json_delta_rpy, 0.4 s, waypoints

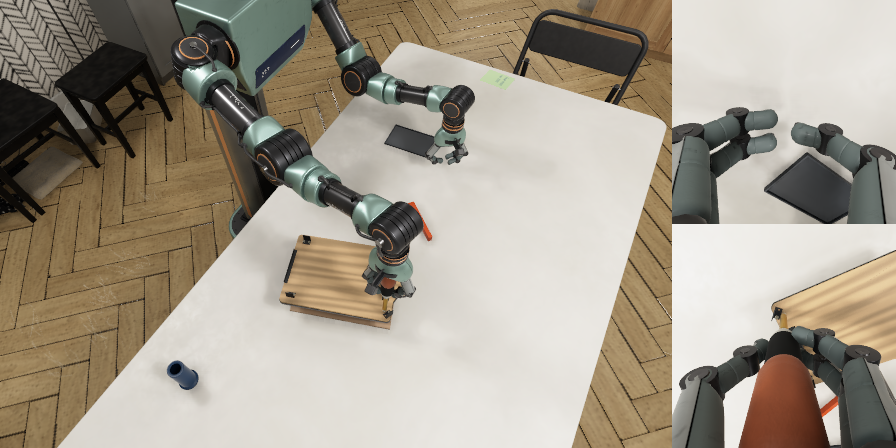R 675 -408 214, -2 -2 -100, -100 1 2, 18, tips 0 -20 145, 12 15 146, -12 16 146. L 594 135 41, 0 0 -100, -75 -67 0, 11, tips 0 15 130, 12 -13 131, -12 -13 131. Base. Camera 838 -795 1088, -33 45 -83, 85 52 -5

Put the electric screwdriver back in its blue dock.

{"right": {"position": {"x": 0.0, "y": 0.0, "z": -6.0}, "rotation": {"roll": 0.3, "pitch": -0.4, "yaw": 0.7}, "grip": 0.03, "thumb": {"thumb_x": 0.0, "thumb_y": 30.9, "thumb_z": -16.9}, "index": {"index_x": 0.0, "index_y": -24.1, "index_z": -11.1}, "middle": {"middle_x": 0.0, "middle_y": -27.0, "middle_z": -14.0}}, "left": {"position": {"x": -1.1, "y": 0.7, "z": 0.5}, "grip": 0.08, "thumb": {"thumb_x": 0.0, "thumb_y": -0.7, "thumb_z": 0.1}, "index": {"index_x": 0.0, "index_y": -0.1, "index_z": -0.1}, "middle": {"middle_x": 0.0, "middle_y": 0.8, "middle_z": 0.0}}, "base": {"forward": -0.1, "left": 0.2, "turn_left": 0.0}}
